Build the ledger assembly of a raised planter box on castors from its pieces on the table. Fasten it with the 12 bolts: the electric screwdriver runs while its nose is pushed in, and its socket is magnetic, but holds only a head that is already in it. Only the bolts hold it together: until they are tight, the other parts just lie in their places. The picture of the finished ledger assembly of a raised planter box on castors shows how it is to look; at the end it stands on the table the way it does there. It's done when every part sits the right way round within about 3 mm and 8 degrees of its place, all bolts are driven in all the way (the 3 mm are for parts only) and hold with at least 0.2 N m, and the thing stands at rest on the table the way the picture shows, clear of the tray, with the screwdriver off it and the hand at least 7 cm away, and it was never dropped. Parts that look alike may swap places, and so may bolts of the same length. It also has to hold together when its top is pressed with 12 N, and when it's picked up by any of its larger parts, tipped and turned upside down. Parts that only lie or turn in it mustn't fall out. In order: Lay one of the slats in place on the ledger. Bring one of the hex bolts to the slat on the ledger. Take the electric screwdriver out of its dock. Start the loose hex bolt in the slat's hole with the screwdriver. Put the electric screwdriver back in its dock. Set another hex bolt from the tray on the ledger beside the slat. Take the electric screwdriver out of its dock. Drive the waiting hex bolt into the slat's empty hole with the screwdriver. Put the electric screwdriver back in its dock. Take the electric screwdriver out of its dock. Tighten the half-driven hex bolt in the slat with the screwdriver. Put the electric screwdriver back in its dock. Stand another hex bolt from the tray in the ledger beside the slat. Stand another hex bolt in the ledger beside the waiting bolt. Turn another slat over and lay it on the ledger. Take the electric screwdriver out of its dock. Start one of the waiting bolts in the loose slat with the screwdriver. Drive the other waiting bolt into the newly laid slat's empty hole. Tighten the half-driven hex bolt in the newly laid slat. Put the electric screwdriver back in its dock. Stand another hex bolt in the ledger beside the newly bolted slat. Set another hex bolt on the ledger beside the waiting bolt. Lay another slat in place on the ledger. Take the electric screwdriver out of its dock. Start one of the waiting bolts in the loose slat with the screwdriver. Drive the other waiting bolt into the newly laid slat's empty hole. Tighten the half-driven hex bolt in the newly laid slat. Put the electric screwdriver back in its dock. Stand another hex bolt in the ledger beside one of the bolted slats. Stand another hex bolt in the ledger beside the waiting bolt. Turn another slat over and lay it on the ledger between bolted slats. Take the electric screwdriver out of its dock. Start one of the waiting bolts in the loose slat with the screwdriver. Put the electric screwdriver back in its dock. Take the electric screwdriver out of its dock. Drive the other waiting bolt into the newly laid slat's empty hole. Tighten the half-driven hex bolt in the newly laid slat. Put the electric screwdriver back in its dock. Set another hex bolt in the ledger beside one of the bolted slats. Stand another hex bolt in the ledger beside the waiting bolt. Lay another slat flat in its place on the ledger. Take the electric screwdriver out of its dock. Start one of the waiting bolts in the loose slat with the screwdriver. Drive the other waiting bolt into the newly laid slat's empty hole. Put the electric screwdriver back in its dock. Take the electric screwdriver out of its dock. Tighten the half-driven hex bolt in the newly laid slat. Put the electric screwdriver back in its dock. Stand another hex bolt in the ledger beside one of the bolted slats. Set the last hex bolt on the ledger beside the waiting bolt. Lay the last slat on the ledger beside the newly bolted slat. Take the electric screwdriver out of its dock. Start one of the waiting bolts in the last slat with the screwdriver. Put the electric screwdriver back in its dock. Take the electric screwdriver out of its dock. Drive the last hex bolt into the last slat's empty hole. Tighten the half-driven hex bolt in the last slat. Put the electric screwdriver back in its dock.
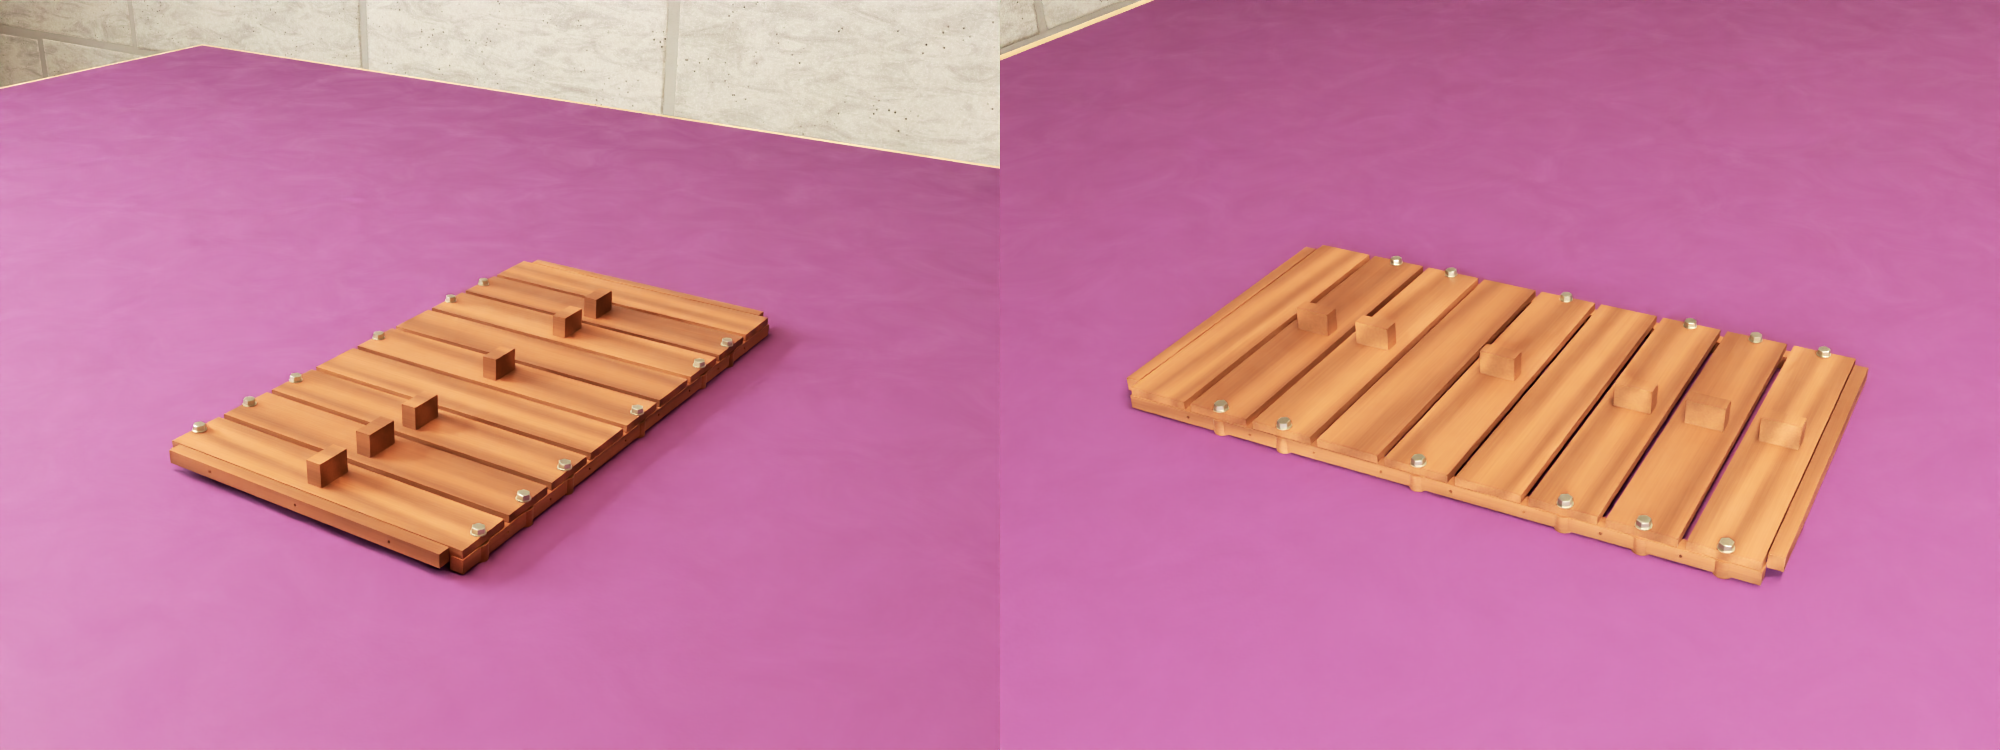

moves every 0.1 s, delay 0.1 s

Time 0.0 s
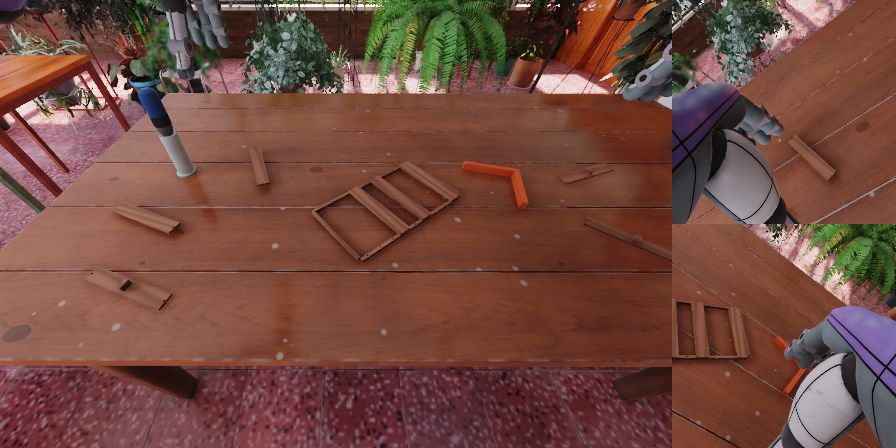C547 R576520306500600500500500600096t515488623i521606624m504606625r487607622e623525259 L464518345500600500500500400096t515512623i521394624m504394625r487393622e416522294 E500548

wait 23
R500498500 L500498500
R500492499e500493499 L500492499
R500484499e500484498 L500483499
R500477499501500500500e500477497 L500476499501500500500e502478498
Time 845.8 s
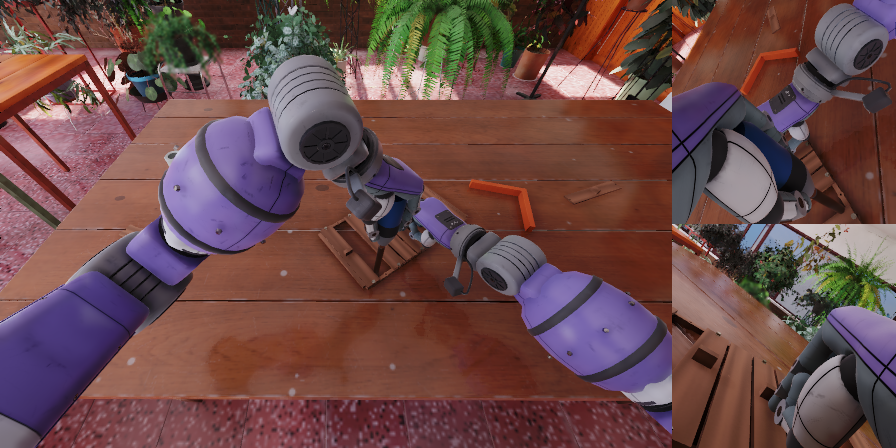C550 R541608347473584547458446573000t521544580i518547624m506544575r490540566e606577245 L521573317497600501413498450027t519473624i521430625m504433624r488435621e443567292 E500550

L500499500
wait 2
R500501500 L500500499
R501503500 L498504497
R501505500 L497509496
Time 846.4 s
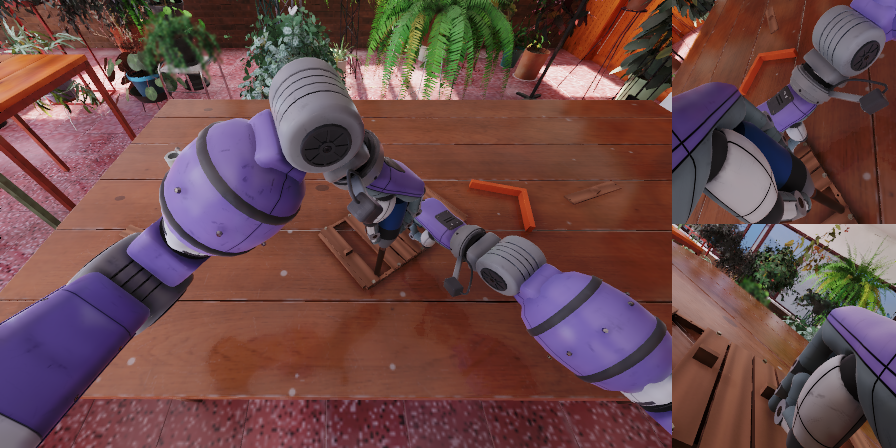C550 R541609347473584547458446573000t521544580i518547624m506544575r490540566e606578245 L522573316497600500413498450027t519473624i521430625m504433624r488435621e443568291 E500550

R500507500 L497510497m500507497
R500509500 L498508498
L499504499
hold
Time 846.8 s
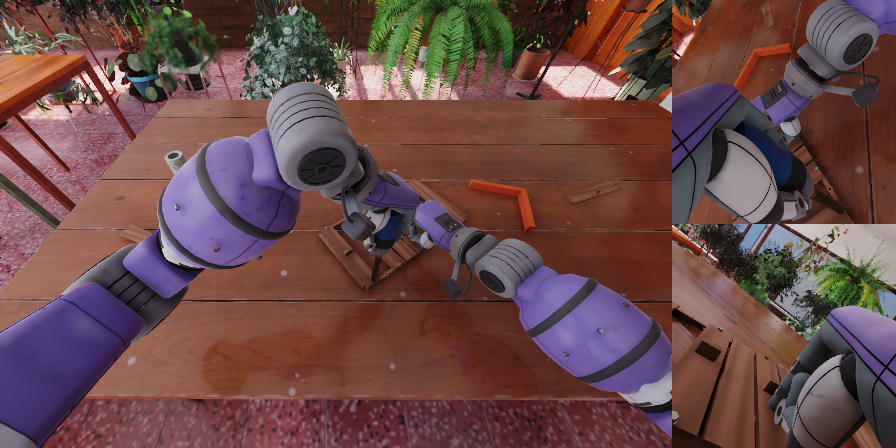C550 R541610347473583548458445572000t521544580i518547624m506544575r490540566e605578245 L521577315497600500413497450027t519473624i521430625m504433624r488435621e441570289 E500550

R500507500i499500500
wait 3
L500502502
L500505502
L500507502
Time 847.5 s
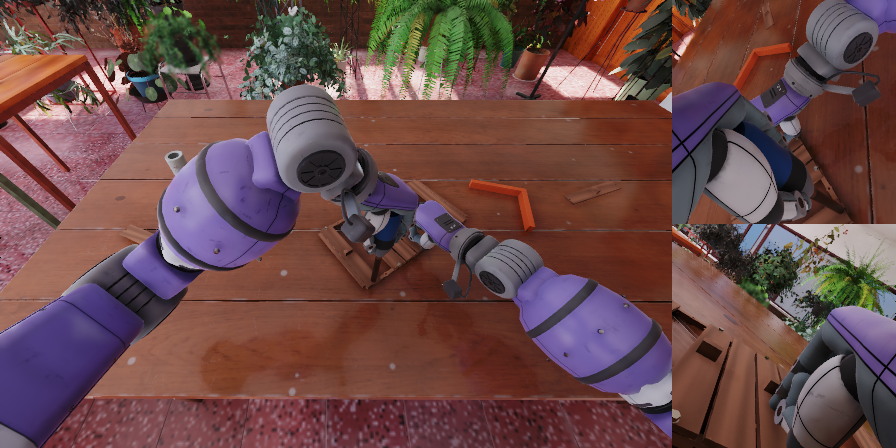C550 R541610347472583548458445572000t521544581i517548625m506544575r490540566e605578245 L521578315497600500413498450027t519473624i521430625m503433624r488435621e441570289 E500550

L500506501
L500508501
L500508501
hold
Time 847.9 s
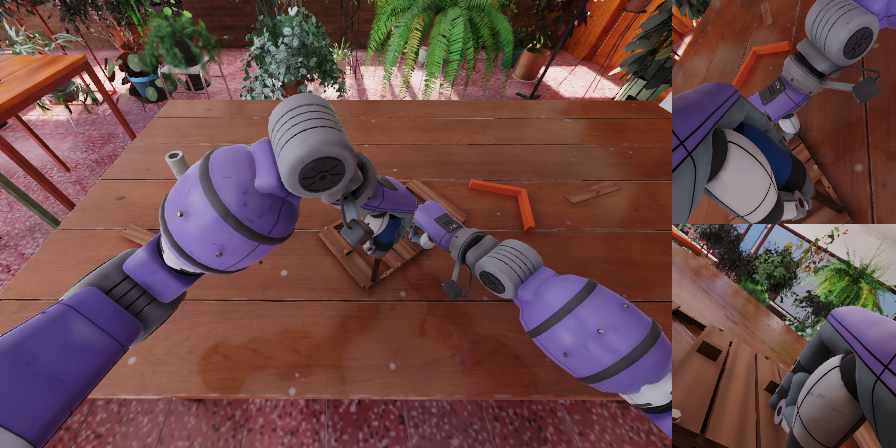C550 R541610347473583548458445572000t521544581i517549625m506544575r490540566e605578245 L521580316497600501413498450026t519473624i521431625m503433624r488435621e441571289 E500550

L499507501
Ri500499500 L499508501m501506498
L499508500
Ri500498499 L499507501
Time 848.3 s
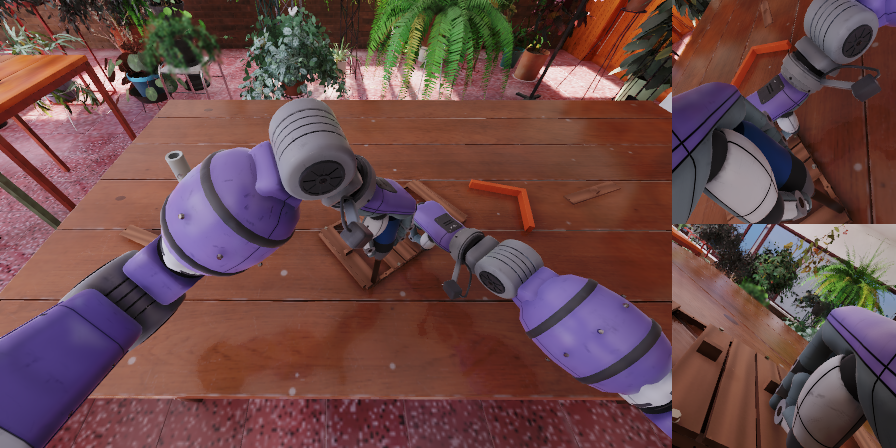C550 R541610347473583548458445572000t521544581i517549625m506544575r490540566e605578245 L521580316498600500413498450026t519473624i521431625m503433624r488435621e440572288 E500550

L499508501
Ri500497499 L499509501
hold
L499509501
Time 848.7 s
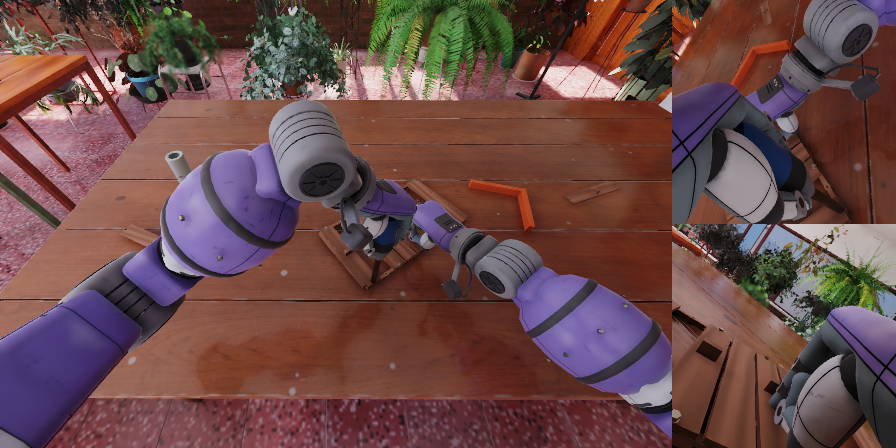C550 R541610347473583548458445572000t521544581i517549625m506544575r490540566e605578245 L521581316498600501413498450026t519473624i521431625m504433624r488435621e440572288 E500550

hold
L499509501
hold
L499510501
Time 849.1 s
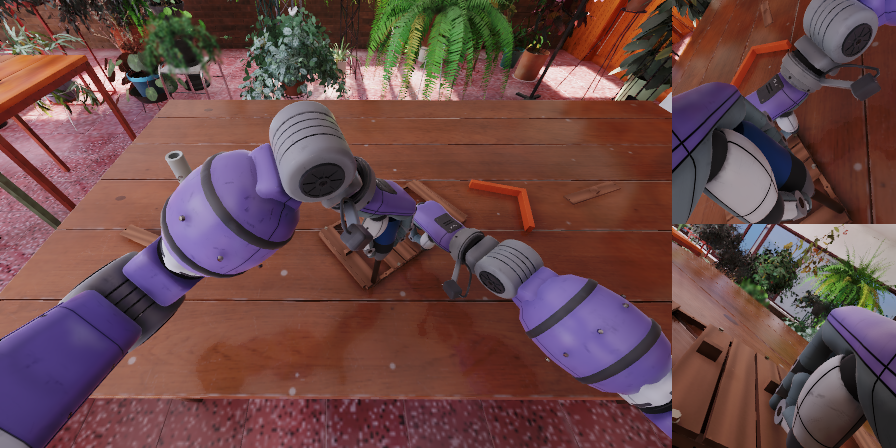C550 R541610347473583548458445572000t521544581i517548625m506544575r490540566e605578245 L521581316498600501413498450026t519473624i521431625m504433624r488435621e440572288 E500550

hold
Lt500470488
hold
hold
